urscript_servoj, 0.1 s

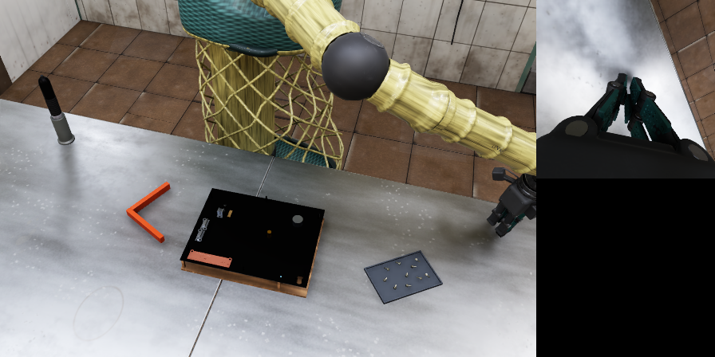R joints 96 41 56 80 -70 -65 -119, 819 -306 795, -14 8 -99, 51 86 0, 9. Torso joints 681. Base. Camera 759 -1252 1762, -37 58 -73, 84 53 0
servoj([1.6735, 0.7088, 0.9727, 1.3950, -1.2218, -1.1400, -2.0713])
rq_move(235)
set_torso([0.681])
set_base([0.000, 0.000, 0.0000])

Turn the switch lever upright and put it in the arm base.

servoj([1.6936, 0.7141, 0.9704, 1.4055, -1.2149, -1.1521, -2.0691])
rq_move(255)
set_base([0.000, 0.000, -0.0004])
